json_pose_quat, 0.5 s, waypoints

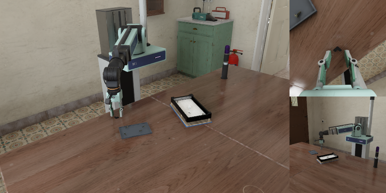R 422 -389 21, 0 0 -100, -75 -67 0, 40. Base. Camera 1399 -908 658, -72 53 -44, 61 79 -5
{"arm": {"position": [0.422, -0.389, 0.021], "rotation": [0.000, 0.912, -0.409, 0.003], "gripper": 0.040}, "base": [0.000, 0.000, 0.000]}

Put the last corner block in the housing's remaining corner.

{"arm": {"position": [0.424, -0.391, 0.014], "rotation": [0.000, 0.910, -0.414, 0.003], "gripper": 0.034}, "base": [0.000, 0.000, -0.001]}
